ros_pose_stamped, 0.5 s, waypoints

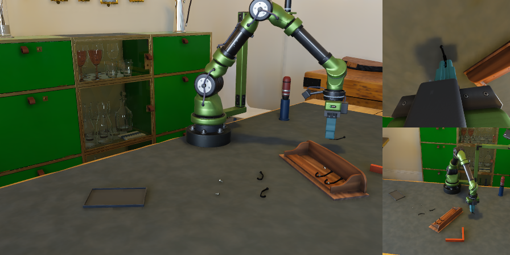R 370 209 63, 0 0 -100, 45 -89 0, 4. Camera 920 -933 443, -71 65 -29, 68 74 0
pose: {position: {x: 0.3704, y: 0.2086, z: 0.0627}, orientation: {x: -0.972, y: -0.234, z: -0.003, w: 0.000}}
gripper: {position: 0.0040}

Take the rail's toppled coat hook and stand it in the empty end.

pose: {position: {x: 0.3583, y: 0.1261, z: 0.1049}, orientation: {x: -0.930, y: -0.367, z: 0.000, w: -0.002}}
gripper: {position: 0.0002}
